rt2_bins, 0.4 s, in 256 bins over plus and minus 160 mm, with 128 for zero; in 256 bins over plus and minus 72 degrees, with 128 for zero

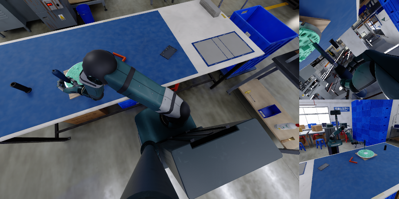R 494 544 167, 95 30 10, -30 96 -1, 24, tips 16 29 123, 21 68 125, 5 68 124. Base. Camera -7 155 710, 34 -12 -93, -33 -95 0

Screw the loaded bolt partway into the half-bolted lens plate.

0 128 128 124 128 128 128 230 128 128 128 128 128 128 128 128 128 128 128 128
